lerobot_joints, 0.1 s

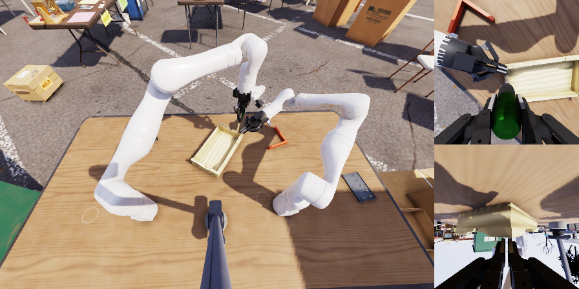R joints -39 83 -61 79 5 73 113, 479 -186 842, -42 82 -40, -89 -46 0, 4. L joints 35 56 -45 41 36 92 67, 482 -149 993, 0 -1 -100, -76 64 0, 32. Camera -90 -2 1573, 54 -2 -84, -3 -100 0
{"right_j1.pos": -39.3, "right_j2.pos": 82.9, "right_j3.pos": -60.6, "right_j4.pos": 79.5, "right_j5.pos": 4.6, "right_j6.pos": 72.8, "right_j7.pos": 112.8, "right_grip.pos": 5, "left_j1.pos": 35.4, "left_j2.pos": 55.8, "left_j3.pos": -45.0, "left_j4.pos": 41.3, "left_j5.pos": 35.6, "left_j6.pos": 91.8, "left_j7.pos": 67.0, "left_grip.pos": 38}

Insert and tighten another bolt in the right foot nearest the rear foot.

{"right_j1.pos": -39.2, "right_j2.pos": 83.0, "right_j3.pos": -60.4, "right_j4.pos": 79.6, "right_j5.pos": 4.9, "right_j6.pos": 72.5, "right_j7.pos": 112.7, "right_grip.pos": 7, "left_j1.pos": 35.4, "left_j2.pos": 55.8, "left_j3.pos": -45.0, "left_j4.pos": 41.3, "left_j5.pos": 35.6, "left_j6.pos": 91.8, "left_j7.pos": 67.0, "left_grip.pos": 0}
